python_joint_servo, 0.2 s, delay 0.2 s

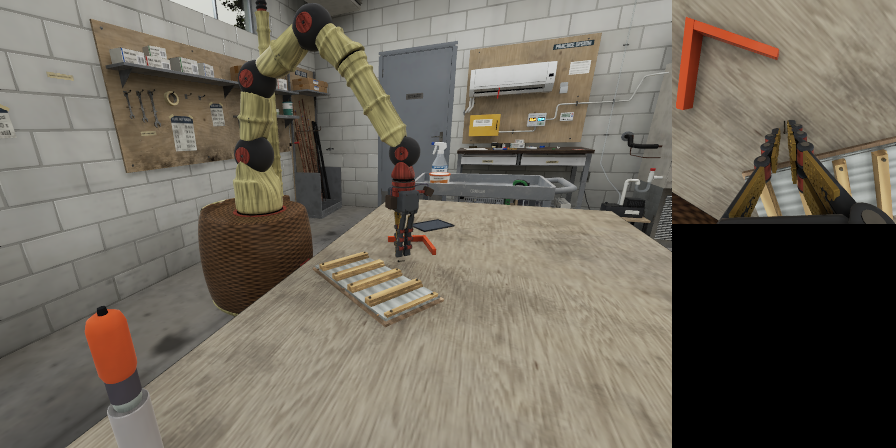R joints -1 11 39 98 0 32 138, 527 12 802, 0 0 -100, 69 -73 0, 11. Torso joints 146. Base. Camera 712 -817 1141, -41 86 -29, 91 42 -3
arm.servo_j([-0.023, 0.188, 0.679, 1.712, -0.001, 0.566, 2.404])
arm.gripper.move(0.011)
torso.move(0.146)
base.move(0.000, 0.000, 0.000)

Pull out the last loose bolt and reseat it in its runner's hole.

arm.servo_j([-0.024, 0.193, 0.685, 1.711, -0.001, 0.554, 2.401])
